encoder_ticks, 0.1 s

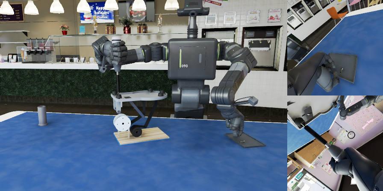R joints 75 59 -56 85 113 -30 -127, 682 -305 356, 100 2 -8, -3 99 -12, 0, tips 36 63 103, 20 35 71, 5 34 71, -9 30 66, -21 28 66. L joints 90 3 -126 37 -67 103 5, 537 187 22, 6 13 -99, 89 -46 -1, 3, tips 17 -34 106, 18 -60 108, 7 -44 74, -10 -40 66, -21 -39 59. Torso joints 253. Base. Camera 1491 -43 381, -97 -17 -20, -18 98 -1
2902,2716,1415,3010,3336,1711,598,0,36,63,103,20,35,71,5,34,71,-9,30,66,-21,28,66,3070,2080,610,2468,1283,3216,2106,3,17,-34,106,18,-60,108,7,-44,74,-10,-40,66,-21,-39,59,253,0,0,2048

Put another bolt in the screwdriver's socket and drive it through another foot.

2910,2713,1412,3008,3331,1706,608,0,34,65,102,22,45,55,6,43,57,-10,44,54,-22,40,46,3070,2081,610,2470,1283,3215,2106,3,17,-34,106,18,-60,108,7,-44,75,-10,-40,66,-21,-39,59,253,0,0,2048
